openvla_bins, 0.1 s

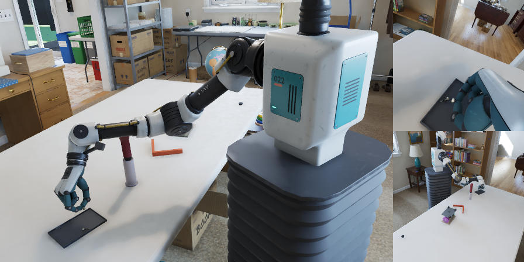R -353 243 981, 30 93 22, -46 34 -82, 0, tips 18 38 106, 19 52 108, 6 45 63, -11 43 56, -22 42 51. Base. Camera 682, -4 -90 -43

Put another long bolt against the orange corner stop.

125 112 123 126 116 131 0 128 128 128 128 128 128 128 128 128 128 128 128 128 128 128 128 128 128
